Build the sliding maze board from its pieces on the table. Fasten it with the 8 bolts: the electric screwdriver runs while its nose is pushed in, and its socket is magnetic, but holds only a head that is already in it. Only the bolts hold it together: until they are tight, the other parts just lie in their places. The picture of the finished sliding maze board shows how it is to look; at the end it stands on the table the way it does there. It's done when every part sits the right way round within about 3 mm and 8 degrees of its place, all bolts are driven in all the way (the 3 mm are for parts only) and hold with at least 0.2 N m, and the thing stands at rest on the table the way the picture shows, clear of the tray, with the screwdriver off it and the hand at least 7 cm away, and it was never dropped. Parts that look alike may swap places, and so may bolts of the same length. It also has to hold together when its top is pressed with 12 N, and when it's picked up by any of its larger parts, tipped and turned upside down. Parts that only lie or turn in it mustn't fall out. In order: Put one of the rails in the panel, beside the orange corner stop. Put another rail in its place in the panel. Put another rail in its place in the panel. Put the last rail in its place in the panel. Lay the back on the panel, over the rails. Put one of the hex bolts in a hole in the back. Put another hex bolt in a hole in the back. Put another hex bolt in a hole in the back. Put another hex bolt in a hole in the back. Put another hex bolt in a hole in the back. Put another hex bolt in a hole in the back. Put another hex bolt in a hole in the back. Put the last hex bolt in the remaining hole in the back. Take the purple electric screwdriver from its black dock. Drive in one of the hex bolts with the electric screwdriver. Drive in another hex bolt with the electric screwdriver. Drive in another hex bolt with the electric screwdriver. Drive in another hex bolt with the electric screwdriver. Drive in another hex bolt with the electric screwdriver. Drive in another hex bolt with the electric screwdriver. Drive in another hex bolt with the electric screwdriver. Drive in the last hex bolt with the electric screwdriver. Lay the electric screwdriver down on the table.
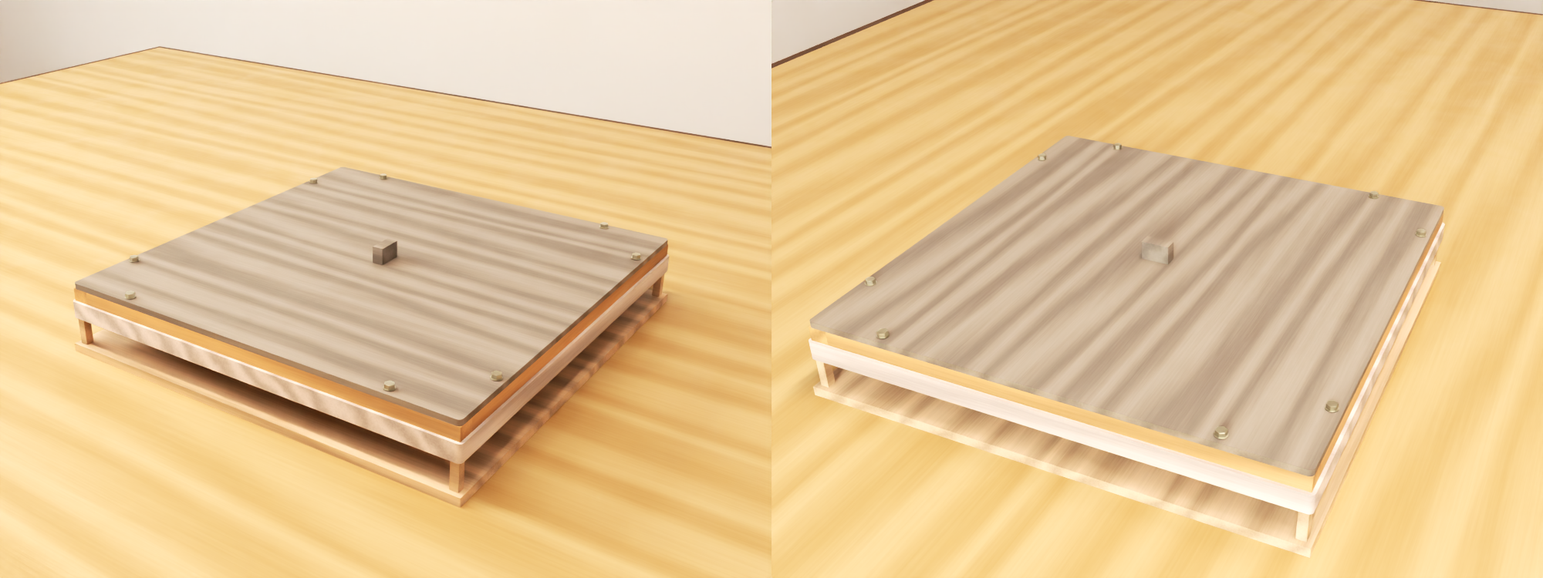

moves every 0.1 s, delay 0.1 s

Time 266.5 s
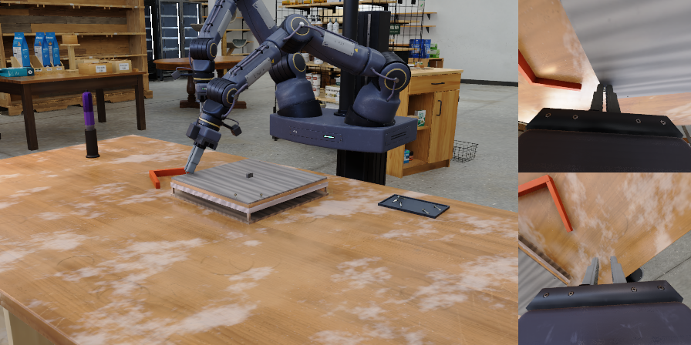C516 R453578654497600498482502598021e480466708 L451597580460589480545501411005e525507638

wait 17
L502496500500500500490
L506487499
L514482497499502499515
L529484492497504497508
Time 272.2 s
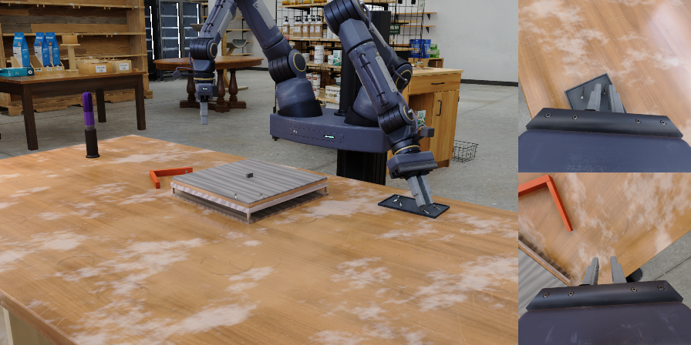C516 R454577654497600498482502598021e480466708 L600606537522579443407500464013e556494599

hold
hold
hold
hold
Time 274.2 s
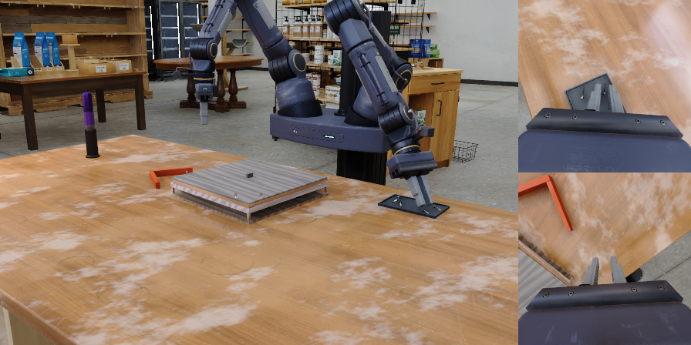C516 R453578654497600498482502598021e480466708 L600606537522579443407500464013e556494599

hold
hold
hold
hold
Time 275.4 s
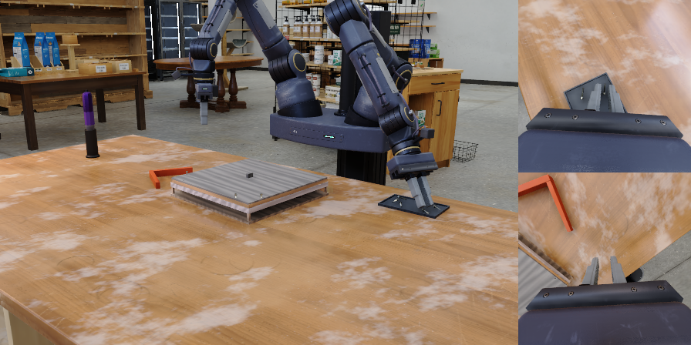C516 R453578654497600498482502598021e480466708 L600608537521579442406500467013e556496598

L500503500
L500502501
L500501501
hold
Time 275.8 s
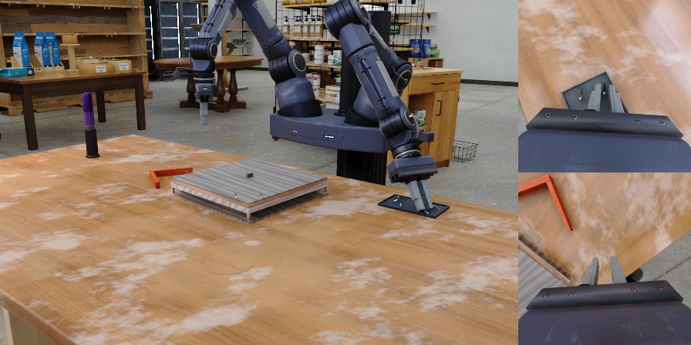C516 R453577654497600498482502598021e480466708 L600609537520579442406500467013e555497598

hold
L500501501500500500487
hold
hold
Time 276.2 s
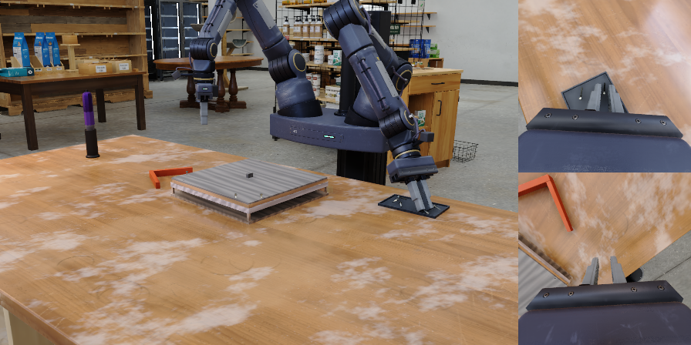C516 R453578654497600498482502598021e480466708 L600609537521579442406500467013e555497598

hold
hold
hold
L502499502
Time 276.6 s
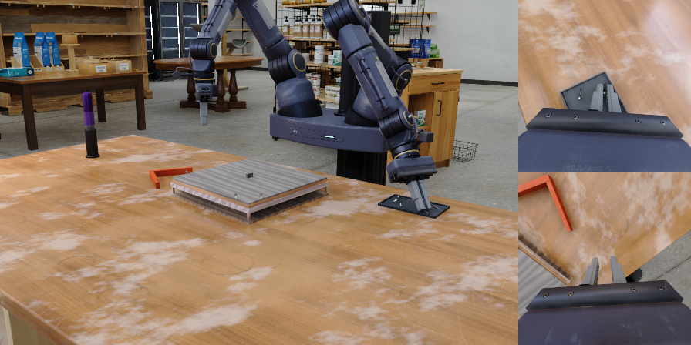C516 R453578654497600498482502598021e480466708 L599609537520579442406500467006e555497598

L501491502
L496482503501500502500
L486480507504499506500
L478483510508497509500
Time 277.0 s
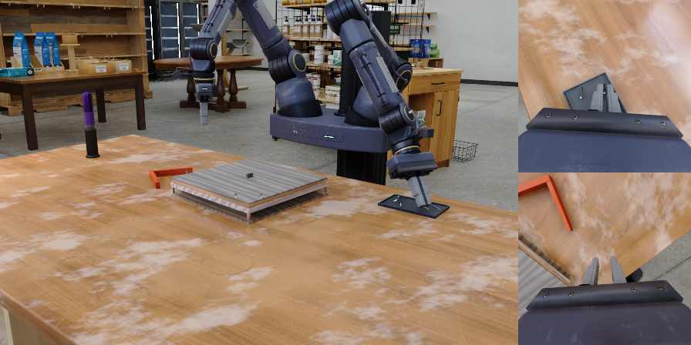C516 R453577654497600498482502598021e480466708 L598604538519580443406498467006e560488601

L474486511511496511500
L474490511512496513500
L475492511512495513500
L476493511513495513500
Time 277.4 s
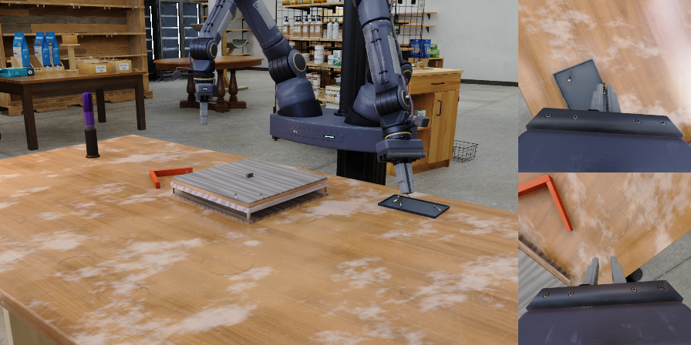C516 R454578654497600498482502598021e480466708 L587599543507590457409488460006e580475602

L477494511513495513500
L479494510512496512500e538499494
L478494511513495512500
L477495511514495512500
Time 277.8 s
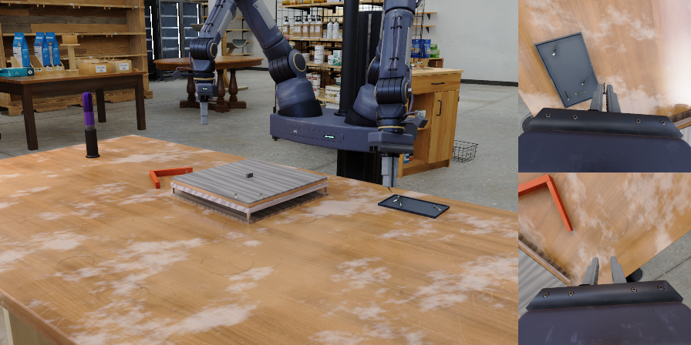C516 R454578654497600498482502598021e480466708 L576597547493597475415481451006e597474600

L479495511514495512500
L479495511514495511500
L479494511514495511500
L479494511514495510500
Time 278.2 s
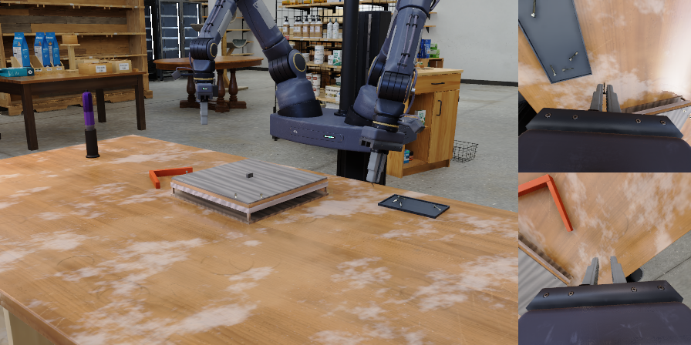C516 R454577654497600498482502598021e480466708 L567594551478597495423479440006e605476597

L479494511514495510500
L478494512515495510500
L478493511515496510500
L477493511515496509500
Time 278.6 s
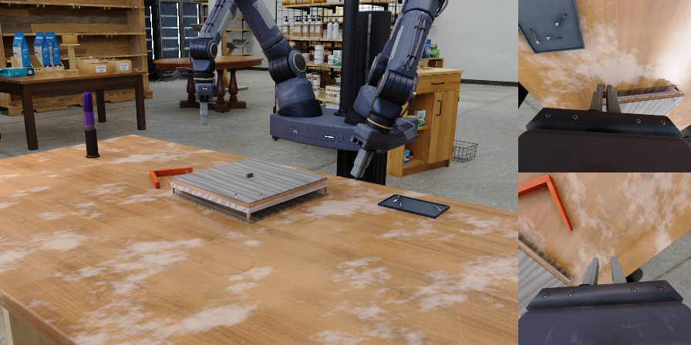C516 R454577654497600498482502598021e480466708 L557592556463592513431482430006e608481593

L477493511515496509500e497513489
L477494512516496509500
L474495513516496508500
L473497513515496507500
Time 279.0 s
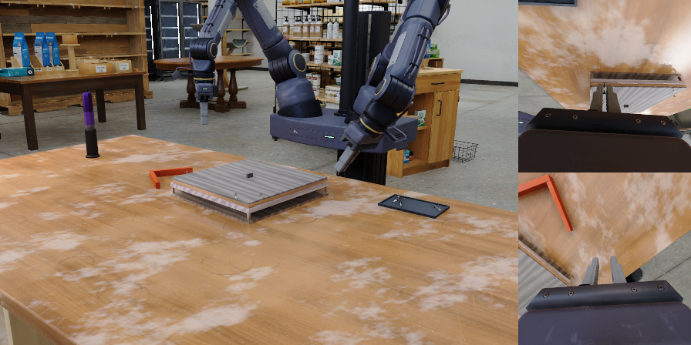C516 R454578654497600498482502598021e480466708 L547589561450581531437491423006e607487588

L473501513513497506500
L478507510510498505500
L487511506505499503500
L496513503502499501500
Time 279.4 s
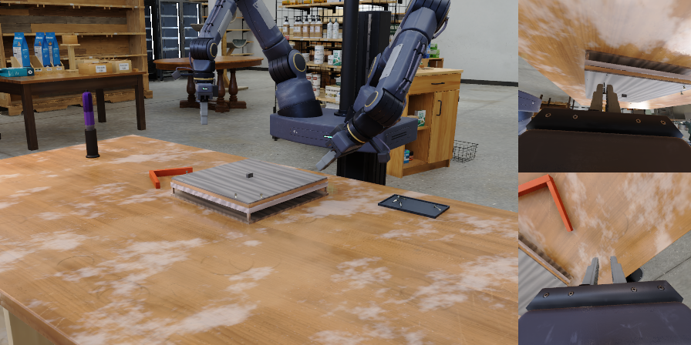C516 R454577654497600498482502598021e480466708 L536591565443570543441501420006e604495582

L501508501
hold
L501499501499500500500
hold
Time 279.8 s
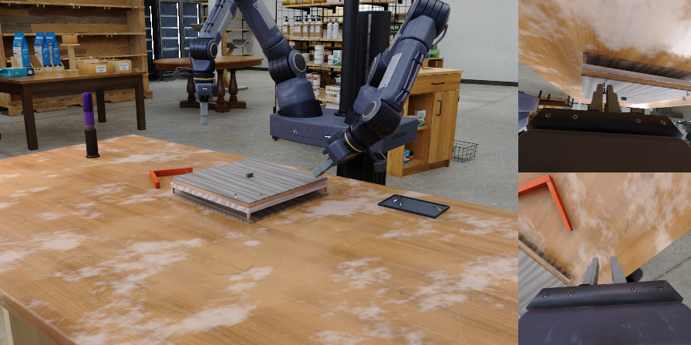C516 R454577654497600498482502598021e480466708 L536594565442569543441501419006e604496582

hold
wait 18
L500500499
L499501498
L499502499
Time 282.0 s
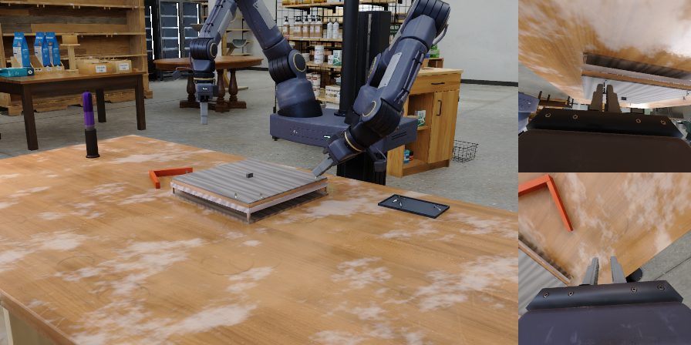C516 R454577654497600498482502598021e480466708 L536594565442570543441500419006e604497581

L499501500
L500501500
L500501501
L501501501
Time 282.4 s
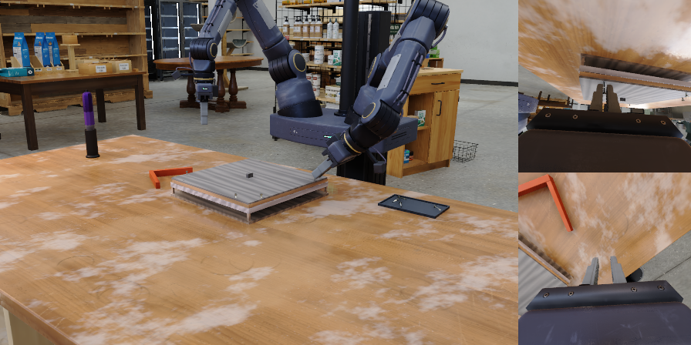C516 R454577654497600498482502598021e480466708 L536595564442570543441500419006e604497581

L501501501
L501502501
hold
L501499501
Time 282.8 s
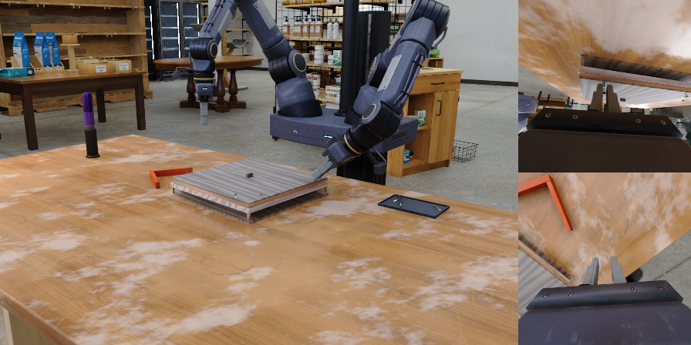C516 R454577654497600498482502598021e480466708 L536595564442569543441500419006e604498581

hold
hold
hold
hold
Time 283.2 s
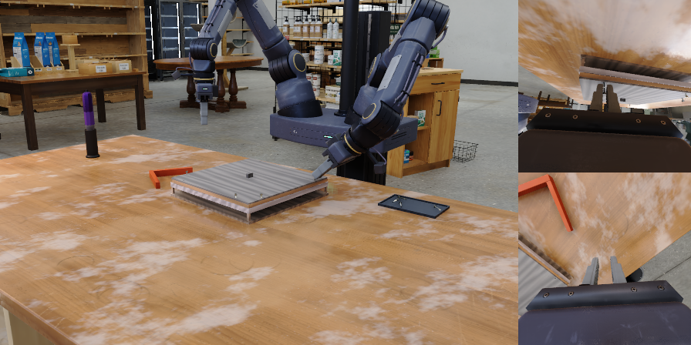C516 R454578654497600498482502598021e480466708 L536595564442570542441500419006e604497581

hold
hold
hold
hold
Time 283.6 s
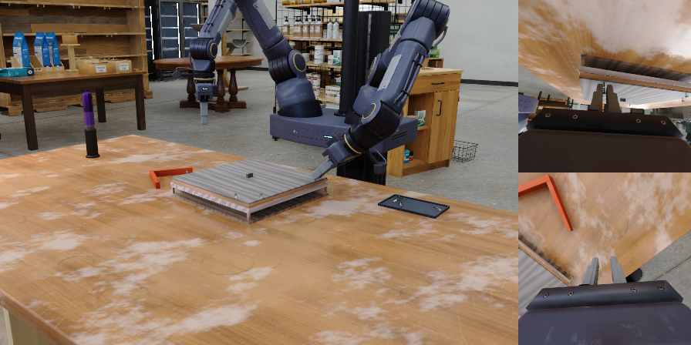C516 R454577654497600498482502598021e480466708 L536595564442570543441500419006e604497581

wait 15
L500500503
hold
L499500502
hold
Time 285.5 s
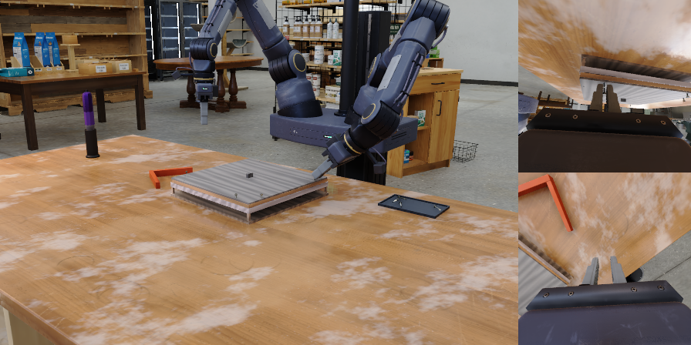C516 R454577654497600498482502598021e480466708 L536595565442570542441500419006e604497581

L500500501
hold
L500500500
hold
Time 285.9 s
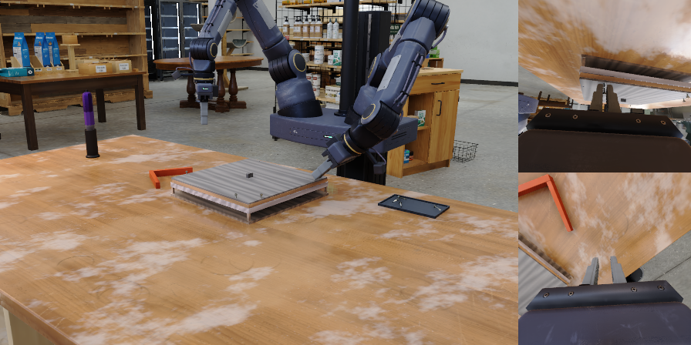C516 R454578654497600498482502598021e480466708 L536596565442570543441500419006e604497581

L501499501
L501499502
hold
hold
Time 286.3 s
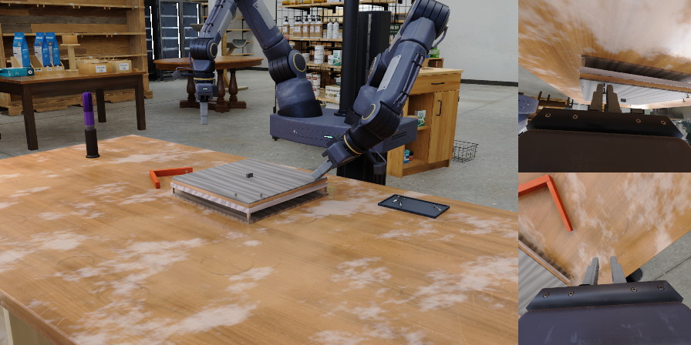C516 R454578654497600498482502598021e480466708 L536596565442570542441500419006e604497581

L500499502
hold
L500500501
hold
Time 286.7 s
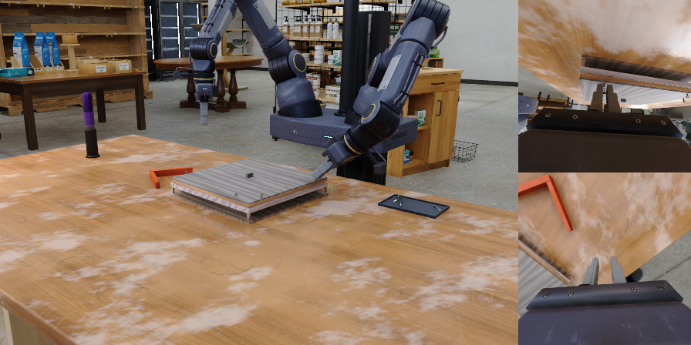C516 R454577654497600498482502598021e480466708 L536596565442570542441500419006e604497581

hold
L501500501
L501501501
L500502501
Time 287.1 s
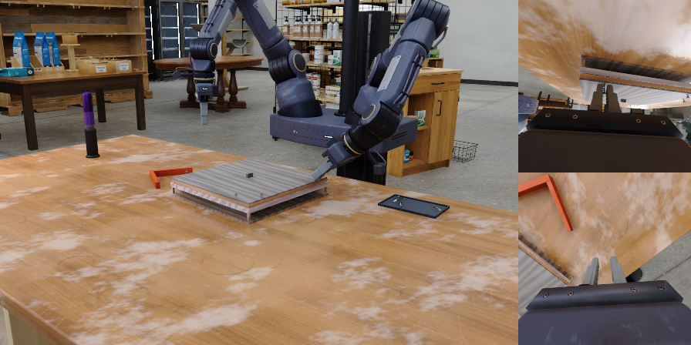C516 R454577654497600498482502598021e480466708 L536596565442570542441500419006e604498581

hold
L500500501
L500500501
hold
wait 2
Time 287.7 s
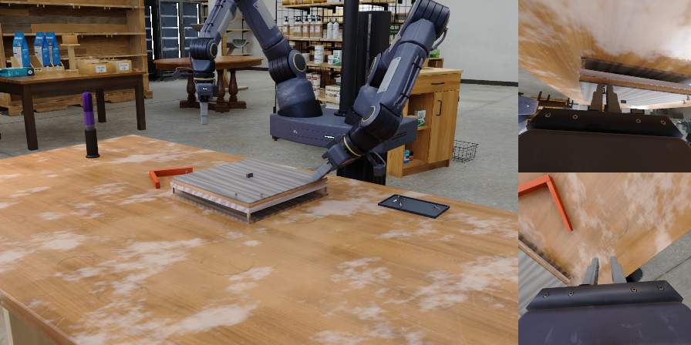C516 R454577654497600498482502598021e480466708 L536597565442570543441500419006e604498581

hold
hold
hold
hold
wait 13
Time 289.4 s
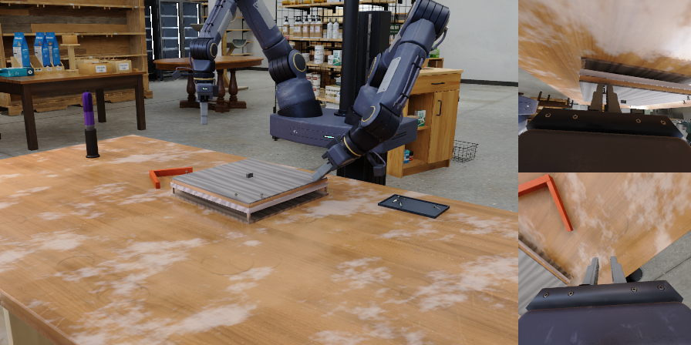C516 R454577654497600498482502598021e480466708 L536597565442570543441500419006e604498581

hold
hold
hold
hold
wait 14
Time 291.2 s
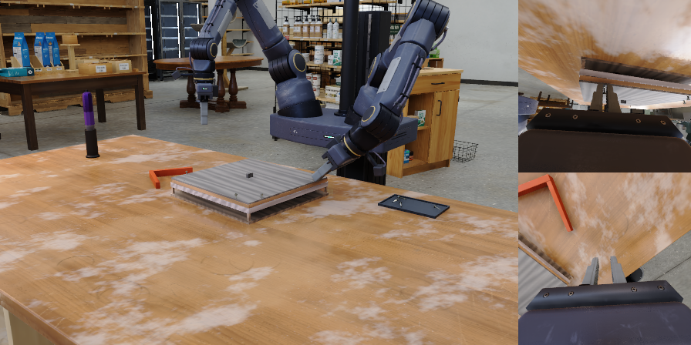C516 R454577654497600498482502598021e480466708 L536597565442570543441500419006e604498581

hold
hold
hold
hold
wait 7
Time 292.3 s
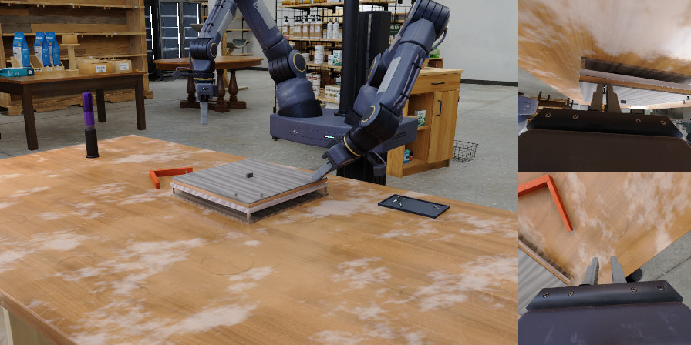C516 R454577654497600498482502598021e480466708 L536597565442570543441501419006e604498581

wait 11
L500499501500500500509
hold
L500499501500500501500
L500499501500500500500
hold
L500499501499500499500
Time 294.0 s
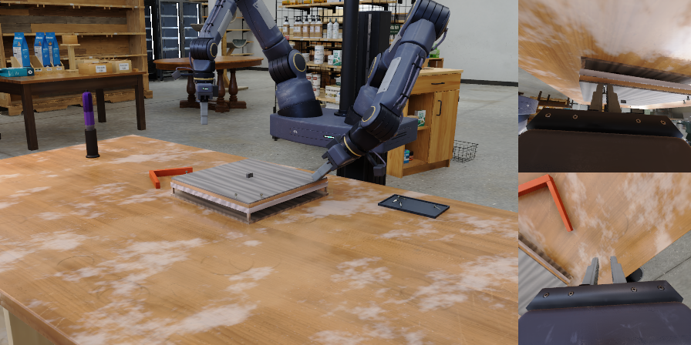C516 R454577654497600498482502598021e480466708 L536597565442570543441501419007e604498581

L500499501498500498500
L501500501495500493500
L502501500491500488500
L502501500489500486500
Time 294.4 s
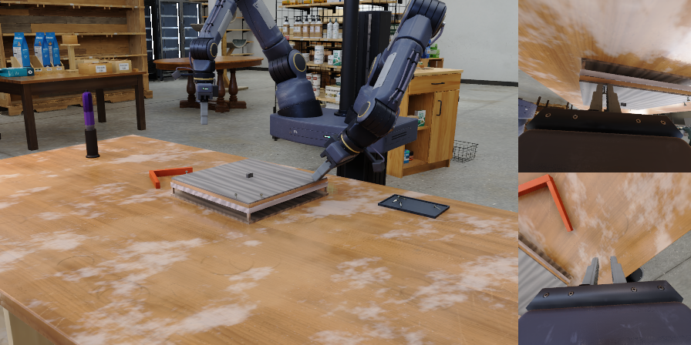C516 R454577654497600498482502598021e480466708 L536597565450578537441501419007e600493583

L502500499489500485500
L502500499489500485509
L502500499490500486500
L502500499490500486500
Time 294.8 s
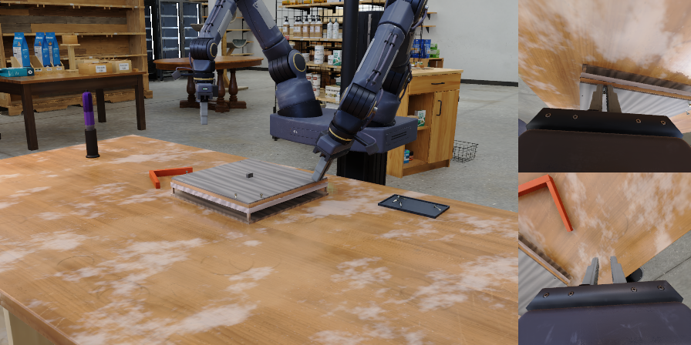C516 R453578654497600498482502598021e480466708 L536598564468592524441500419007e590485590

L502500500490500487514
L501500501493500492506
L501498500497500497497
L504492500500500499500
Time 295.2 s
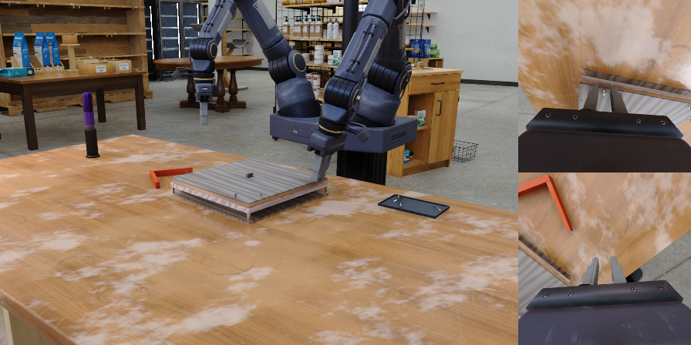C516 R453578654497600498482502598021e480466708 L537598564480597514442500419021e583482594

L508485499500501500500
L516486497495506500497
L525492495490510500497
L527498493487512499500
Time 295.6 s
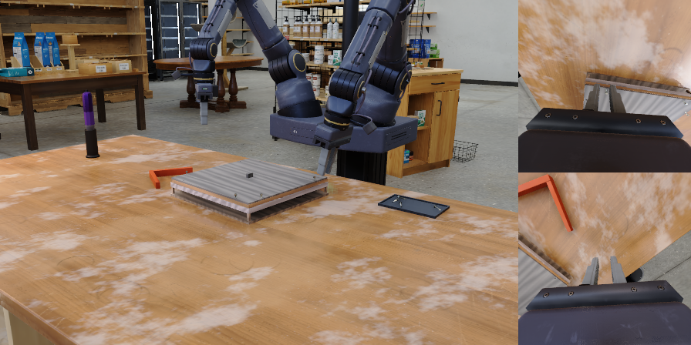C516 R453578654497600498482502598021e480466708 L543593562481598508435494424012e588477598

L526502493487513499500
L524503494487513498500
L523503494487512498500
L521503494487512497497
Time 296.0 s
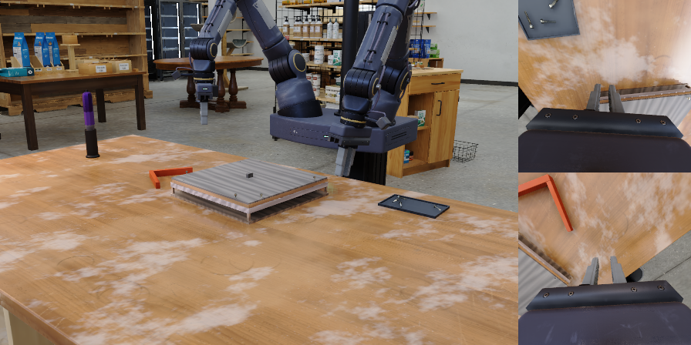C516 R454578654497600498482502598021e480466708 L554594559484598492422482440014e593473601

L521503495487513497500
L520502495487513496496
L520502495488512495509
L519503495488512495500
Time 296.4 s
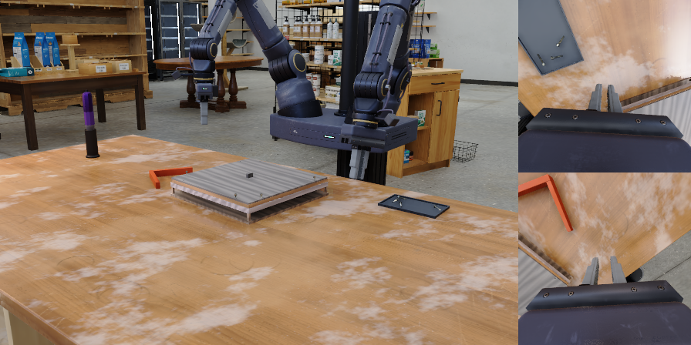C516 R454577654497600498482502598021e480466708 L563596557487596476411478461010e593471603

L519503495487512495500
L519503495487512494500
L520503495488512493500
L521503494488512493500
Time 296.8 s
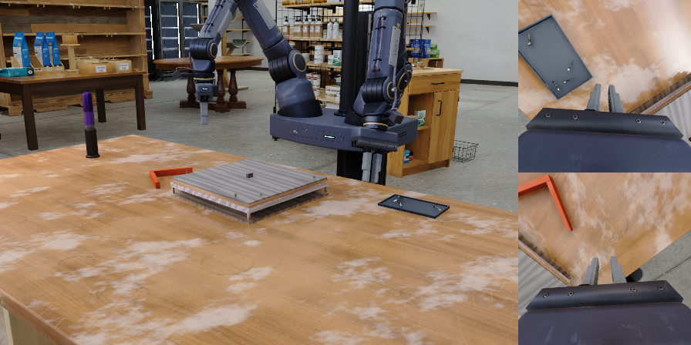C516 R453578654497600498482502598021e480466708 L571597554489591461403481482013e584471606

L521503494488511493500e468509502
L522503494488511492500
L523505494488511491500
L524509494488510491500
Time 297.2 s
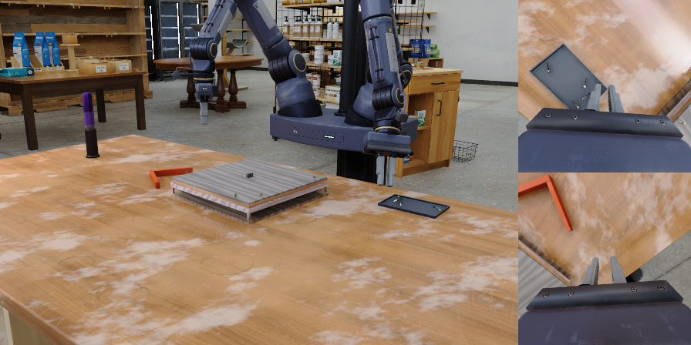C516 R453577654497600498482502598021e480466708 L580599551491584447400491502013e570476606

L524512494489509492500
L517514496493505495500
L509515499e490522487
L503510500
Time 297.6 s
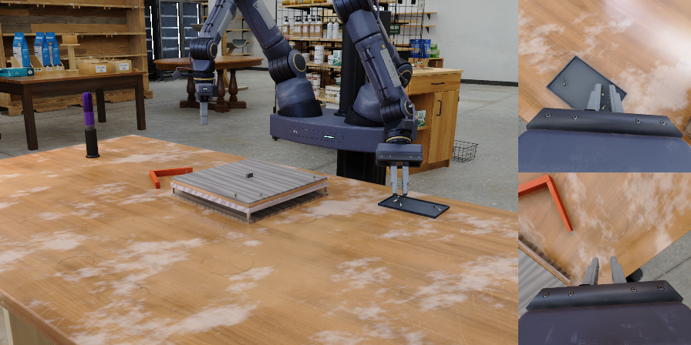C516 R453578654497600498482502598021e480466708 L588606549493579439401500511013e560489600

L501503501500500500500
hold
hold
hold
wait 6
